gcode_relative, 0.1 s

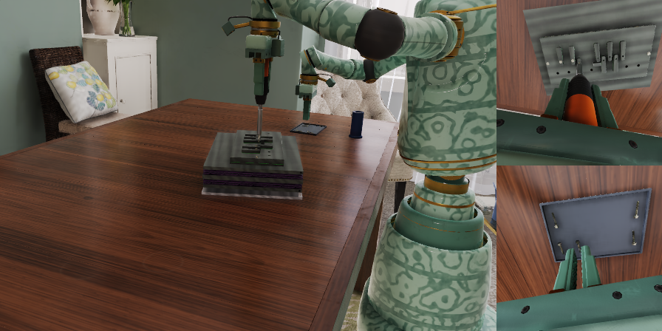R 496 -189 43, 0 0 -100, -6 100 0, 9. L 460 433 228, -1 0 -100, 0 -100 0, 30. Base. Camera 107 1447 391, 33 -89 -31, -93 -36 4

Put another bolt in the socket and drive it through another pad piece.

T1 G91 G1 X0.9 Y0.0 Z-5.0 A0.0 B0.0 C0.0 S9.4
T2 G91 G1 X0.1 Y0.0 Z-1.0 A0.0 B0.0 C0.0 S0.0
